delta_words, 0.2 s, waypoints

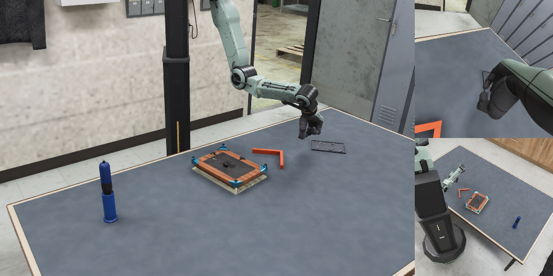R 437 774 1569, -10 99 -4, 65 9 76, 2, tips 22 42 128, 24 72 131, 8 52 89, -14 49 79. Base. Camera 836, 0 44 90, 100 -1 0

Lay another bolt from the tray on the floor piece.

R right 20 down 5 away 5 ccw 9 close 1t500500500i500500500m500500500r500500499 B500500500
